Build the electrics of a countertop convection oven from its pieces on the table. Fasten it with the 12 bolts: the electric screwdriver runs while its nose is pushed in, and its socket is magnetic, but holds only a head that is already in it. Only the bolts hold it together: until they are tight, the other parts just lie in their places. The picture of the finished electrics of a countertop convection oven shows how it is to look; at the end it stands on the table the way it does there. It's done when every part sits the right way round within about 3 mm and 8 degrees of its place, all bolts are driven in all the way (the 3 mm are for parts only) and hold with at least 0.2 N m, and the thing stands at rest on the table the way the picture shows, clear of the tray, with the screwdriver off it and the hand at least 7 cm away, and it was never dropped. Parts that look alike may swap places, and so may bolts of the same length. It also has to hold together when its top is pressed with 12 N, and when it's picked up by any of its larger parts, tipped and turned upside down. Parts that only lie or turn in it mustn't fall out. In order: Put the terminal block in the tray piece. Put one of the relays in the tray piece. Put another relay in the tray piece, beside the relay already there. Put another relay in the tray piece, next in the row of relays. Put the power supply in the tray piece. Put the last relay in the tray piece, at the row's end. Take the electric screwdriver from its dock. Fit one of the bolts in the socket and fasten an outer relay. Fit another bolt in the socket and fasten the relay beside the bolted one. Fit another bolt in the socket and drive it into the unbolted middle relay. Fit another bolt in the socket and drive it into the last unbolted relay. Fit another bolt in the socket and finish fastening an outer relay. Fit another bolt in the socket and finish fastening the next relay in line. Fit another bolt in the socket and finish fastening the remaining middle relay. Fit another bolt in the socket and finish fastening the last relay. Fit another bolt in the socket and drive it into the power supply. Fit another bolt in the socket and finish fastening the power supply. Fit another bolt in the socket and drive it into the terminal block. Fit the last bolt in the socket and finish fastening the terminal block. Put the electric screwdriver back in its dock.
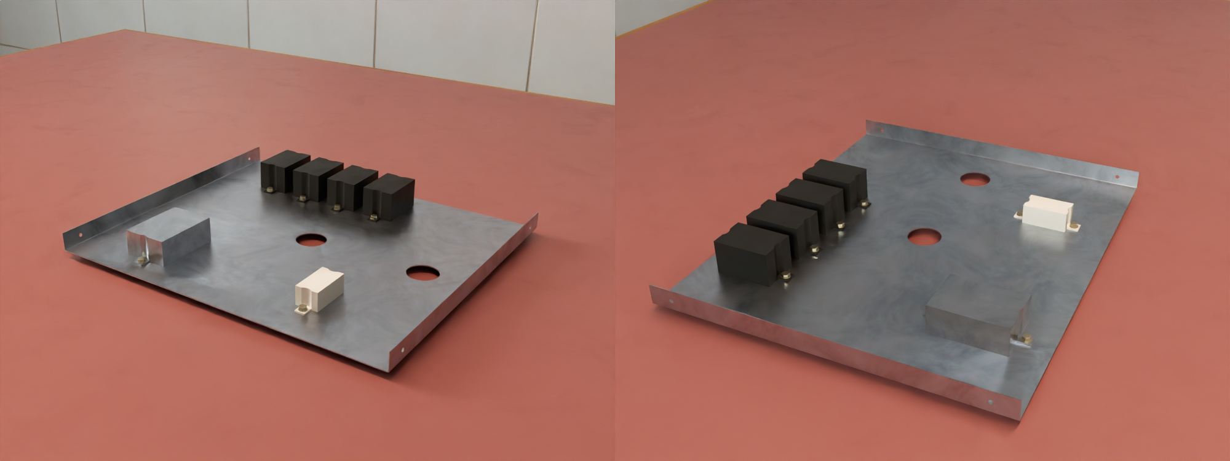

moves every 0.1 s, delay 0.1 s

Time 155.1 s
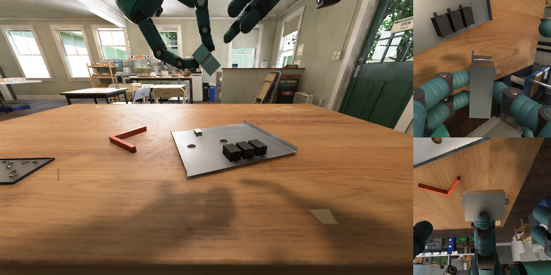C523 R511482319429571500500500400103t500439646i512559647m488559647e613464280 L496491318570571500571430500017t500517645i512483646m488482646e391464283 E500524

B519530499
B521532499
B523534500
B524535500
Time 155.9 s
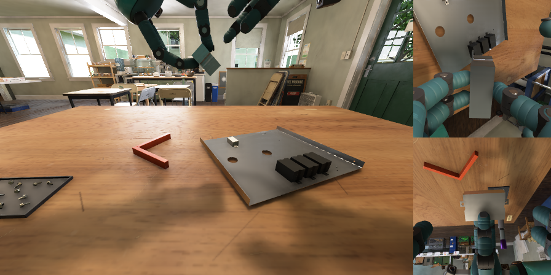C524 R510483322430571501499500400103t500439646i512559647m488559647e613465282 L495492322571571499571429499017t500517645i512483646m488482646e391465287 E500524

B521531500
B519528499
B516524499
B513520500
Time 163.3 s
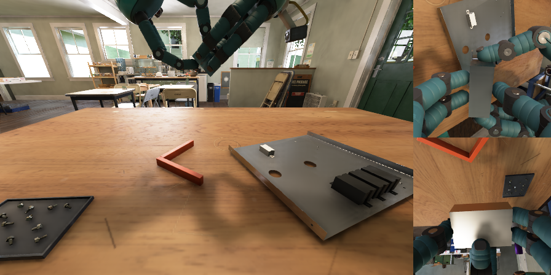C524 R501497318429570500500501400052t500465645i512535647m488535647e607474284 L496495318571570500570429500022t500519645i512480647m488479646e390468283 E500524

Li500493500m500493500
Lm500496500
hold
Lt500501500
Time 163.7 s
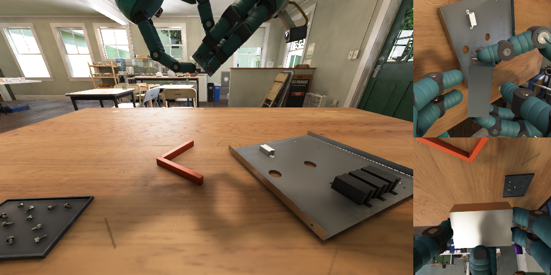C524 R501497318429570500500501400052t500465645i512535647m488535647e607474285 L496495318571570500570429500040t500529645i512472647m488472646e390468283 E500524

L497497499t500501500
L493494499t500502500i500498500m500498500
L489488499
L485484500t500503500i500498500m500497500
L481481500t500502500i500498500
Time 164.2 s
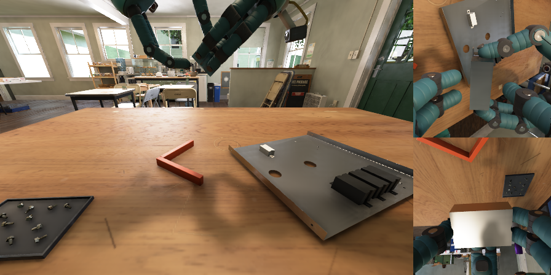C524 R501497318429570500500501400052t500465645i512535647m488535647e607474284 L493492318571570500570429500042t500530645i512471647m488471647e388467281 E500524

L480481500t500502500m500498500
L484485500
L491491500
L496496500
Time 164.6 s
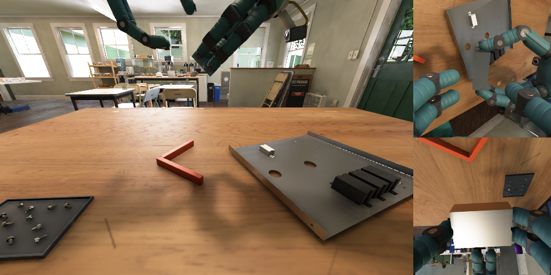C524 R501497318429570500500501400052t500465645i512535647m488535647e607474285 L485484318571570500570429500047t500532645i512469647m488469647e384464278 E500524

hold
hold
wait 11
R503501501500500499500 L498502500500500502500
R508503503500500498500 L494506500500500504500
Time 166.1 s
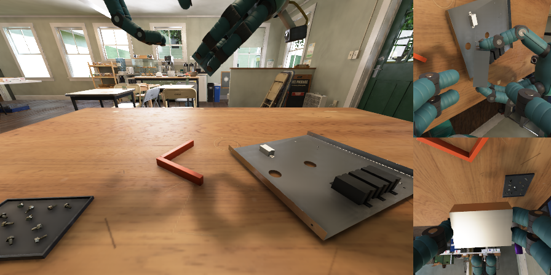C524 R501497318429570500500501400052t500465645i512535647m488535647e607474285 L484483318571570500570429500047t500533645i512469647m488469647e384463277 E500524

R516507507501499495500 L488513500500500507500
R524511511502497492500 L481522499500500512500
R532514514503496490500 L476529499500500517500
R539517517503495488500 L474534499500500519500
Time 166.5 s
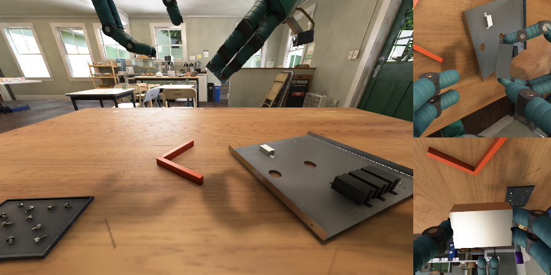C524 R507500321434575500503502400052t500465645i512535647m488535647e608473283 L479489318563578500578437500047t500533645i512469647m488469647e383462276 E500524

R543518519503495487500 L472537500500500520500
R542518519503496487500 L471537500500500521500
R541518519503496487500 L470536500500500521500
R542519520503495486500 L468537501500500521500e503499503
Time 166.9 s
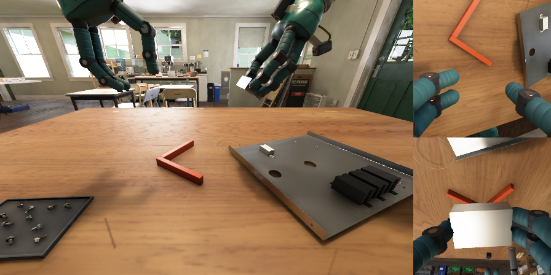C524 R525509329449586499510505401052t500466645i512535647m488535647e611472281 L466505318537593499593463500047t500533645i512469647m488469647e383462276 E500524

R541520519503495486500 L470534500500500520500
R539521519503495487500 L474531499500500518500
R538520519502494487500 L481523499500500514500
R539520518501494486500 L488514499500500509500
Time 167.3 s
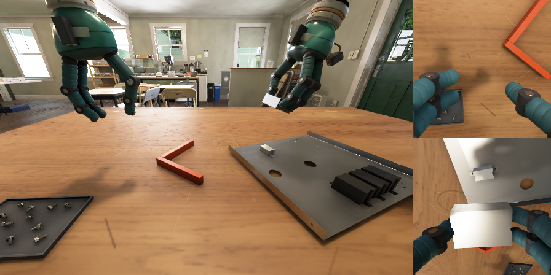C524 R544518337467594500519507402052t500466645i512535647m488535647e612471281 L453520318509600499600491500047t500533645i512469647m488469647e385463278 E500524

R541520518502495486500 L494507500501500505500
R544519518502495487500
R541520516501495488500
R536522515501495488500
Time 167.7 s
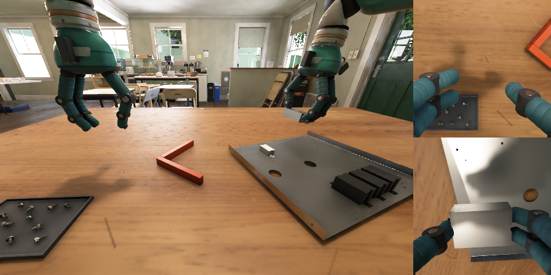C524 R562527345486599499529504404052t500466645i512534647m488535647e610472282 L449524318500600500600500500047t500533645i512469647m488469647e385463279 E500524

R526523511501496491500
R517522506501498494500
R509517502
R503511501501500499500
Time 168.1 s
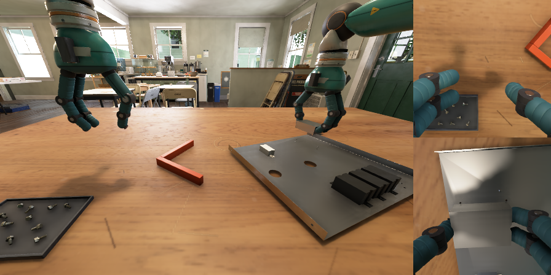C524 R575538350499600500534500406052t500466645i512534647m488534647e608474283 L449524318500600500600500500047t500533645i512469647m488469647e385463279 E500524

R500505500
hold
hold
hold
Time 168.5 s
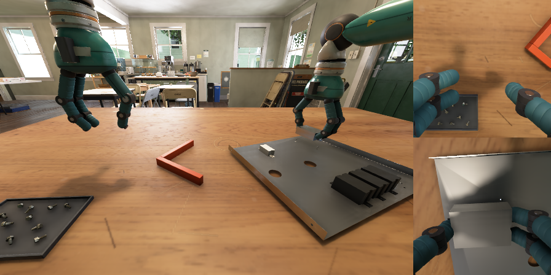C524 R575541350500600500535500406052t500466645i512534647m488534647e608476283 L449524318500600500600500500047t500533645i512469647m488469647e385463279 E500524

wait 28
R500499499
R500500499
R500501500
R500503500
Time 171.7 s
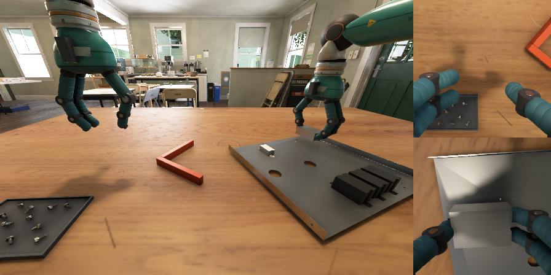C524 R575541350500600500534501406052t500466645i512534647m488534647e608476283 L449524318500600500600500500047t500533645i512469647m488469647e385463279 E500524

R500504500
R500504499
R500504499
R501504499
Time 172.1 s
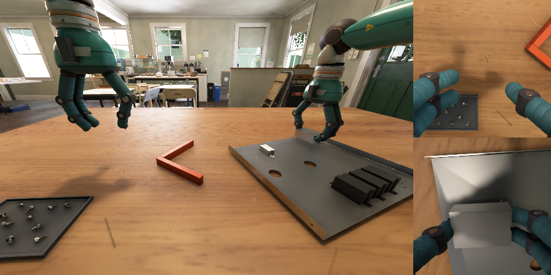C524 R575543350500600500534501406051t500466645i512534647m488534647e608477283 L449524318500600500600500500047t500533645i512469647m488469647e385463279 E500524

R501504499
R500504499
R500503499
R500503500
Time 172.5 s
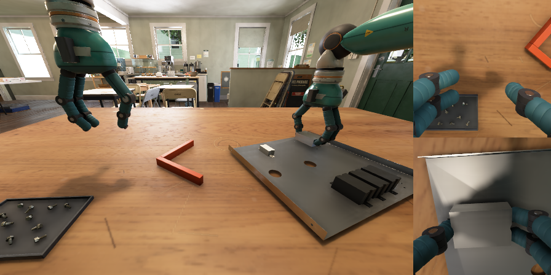C524 R575546350500600500534500406051t500466645i512534647m488534647e608478283 L449524318500600500600500500047t500533645i512469647m488469647e385463279 E500524

R500503500
R499502500
R499501500
R499501501
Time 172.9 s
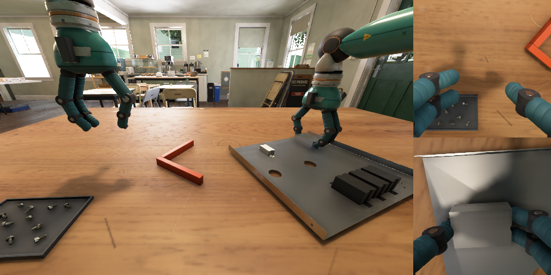C524 R575547350500600500534501406051t500466645i512534647m488534647e608479283 L449524318500600500600500500047t500533645i512469647m488469647e385463279 E500524

R500501500
R500501500i500491498
R500502500m500491498
R500503499
R500504499
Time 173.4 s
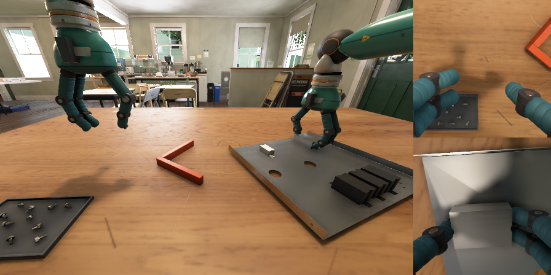C524 R575548350500600501534501406051t500466645i512534646m488535647e608479283 L449524318500600500600500500047t500533645i512469647m488469647e385463279 E500524

Rt500511498i500491499m500491499
R500500500
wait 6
Rt500509498i500493499m500493499
Rt500504500i500497500m500497500
Rt500499500i500501500m500501500
Rt500498500i500502500m500502500
Rt500497500i500503500m500503500
Rt500496500i500504500m500504500
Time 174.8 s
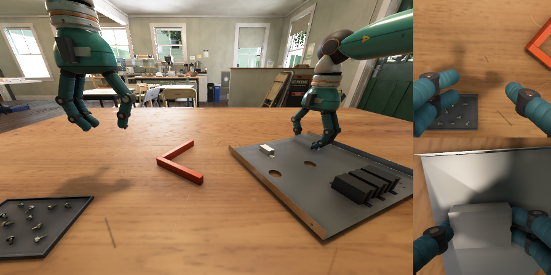C524 R575548350500600501534501406051t500466645i512534646m488534646e608479283 L449524318500600500600500500047t500533645i512469647m488469647e385463279 E500524

Rt500490500i500508500m500508500
hold
Rt500494500
Ri500503500
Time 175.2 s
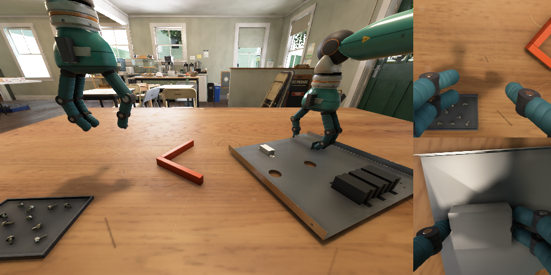C524 R575548350500600500534500406065t500458645i512540646m488541647e608479283 L449524318500600500600500500047t500533645i512469647m488469647e385463279 E500524

Rt500498500i500503500m500503500
R500498500
R501495500t500498500i500502500
R501488500t500495500i500505500m500505500
R501481500t500498500i500502500m500502500
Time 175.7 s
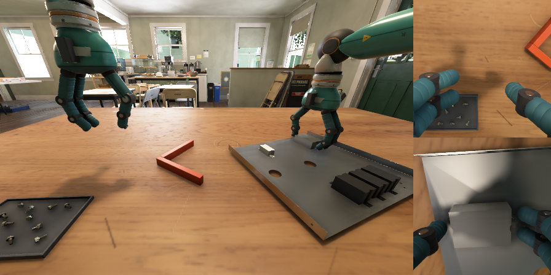C524 R575547350500600501534501406072t500455645i512544646m488544646e608479283 L449524318500600500600500500047t500533645i512469647m488469647e385463279 E500524

R500479500t500492500i500508500m500508500
R500480500t500498500i500502500m500502500
R500484501t500493500i500507500m500507500
R500489501
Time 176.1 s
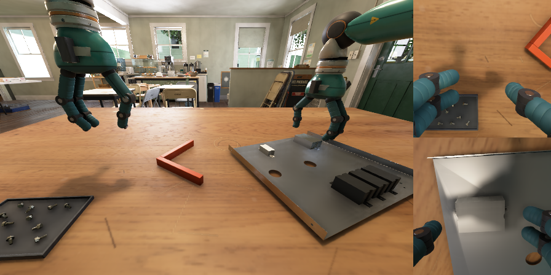C524 R576539350500600501534501406084t500449646i512550647m488550647e609475283 L449524318500600500600500500047t500533645i512469647m488469647e385463279 E500524

R500495501t500496500
hold
R500500500
hold
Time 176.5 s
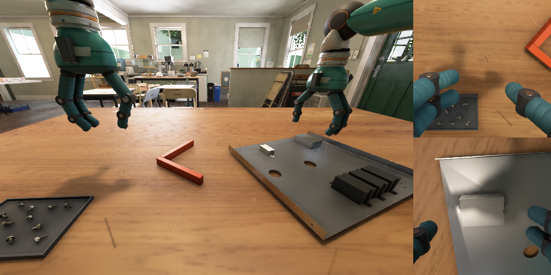C524 R576536350500600501534501406093t500444646i512554647m488554647e609474283 L449524318500600500600500500047t500533645i512469647m488469647e385463279 E500524

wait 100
Lt500501500i500499500m500499500
L496501500500498500500
L491502500500496500500t500502500i500498500m500498500
L481502499500493500500t500503500i500496500m500496500
L471502497500488500500t500502500i500498500m500498500
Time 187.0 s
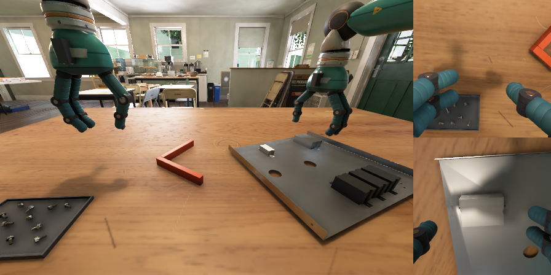C524 R576536350500600500534501406093t500444646i512554647m488554647e609474283 L446525318500600500600500504049t500534645i512468647m488467646e384463278 E500524

L463503497500484500500t500506500i500493500m500494500
L457505497500482500500t500502500i500498500m500498500
L452505496500480500500t500508500i500492500m500492500
L450505495500480500500t500502500i500498500m500498500
